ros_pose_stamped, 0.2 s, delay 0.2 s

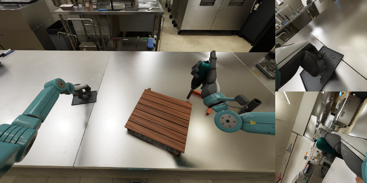R 506 -185 349, 47 79 40, 86 -52 0, 0, tips 66 96 78, 20 31 83, 5 25 69. L 631 320 3, -4 -17 -98, -98 21 1, 0, tips 18 -36 106, 18 -58 108, 6 -43 74. Base. Head 0 48. Camera 151 0 590, 67 0 -74, 0 -100 0
right_pose: {position: {x: 0.5058, y: -0.1849, z: 0.3487}, orientation: {x: -0.477, y: -0.271, z: -0.728, w: 0.411}}
right_gripper: {position: 0.0000}
right_thumb: {thumb_x: 0.0661, thumb_y: 0.0963, thumb_z: 0.0778}
right_index: {index_x: 0.0199, index_y: 0.0308, index_z: 0.0835}
right_middle: {middle_x: 0.0047, middle_y: 0.0252, middle_z: 0.0689}
left_pose: {position: {x: 0.6315, y: 0.3204, z: 0.0027}, orientation: {x: 0.626, y: -0.775, z: 0.053, w: 0.070}}
left_gripper: {position: 0.0000}
left_thumb: {thumb_x: 0.0180, thumb_y: -0.0357, thumb_z: 0.1065}
left_index: {index_x: 0.0183, index_y: -0.0579, index_z: 0.1078}
left_middle: {middle_x: 0.0064, middle_y: -0.0433, middle_z: 0.0744}
base: {forward: 0.0000, left: 0.0000, turn_left: 0.000}
head: {pan: -0.001, tilt: 0.839}

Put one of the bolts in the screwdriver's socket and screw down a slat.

right_pose: {position: {x: 0.5058, y: -0.1848, z: 0.3493}, orientation: {x: -0.479, y: -0.273, z: -0.727, w: 0.410}}
right_thumb: {thumb_x: 0.0646, thumb_y: 0.0960, thumb_z: 0.0795}
right_index: {index_x: 0.0212, index_y: 0.0312, index_z: 0.0723}
right_middle: {middle_x: 0.0055, middle_y: 0.0291, middle_z: 0.0601}
left_pose: {position: {x: 0.6314, y: 0.3201, z: 0.0007}, orientation: {x: 0.626, y: -0.775, z: 0.053, w: 0.069}}
left_thumb: {thumb_x: 0.0180, thumb_y: -0.0355, thumb_z: 0.1066}
left_index: {index_x: 0.0181, index_y: -0.0580, index_z: 0.1079}
left_middle: {middle_x: 0.0063, middle_y: -0.0435, middle_z: 0.0748}
base: {forward: 0.0000, left: 0.0002, turn_left: 0.000}
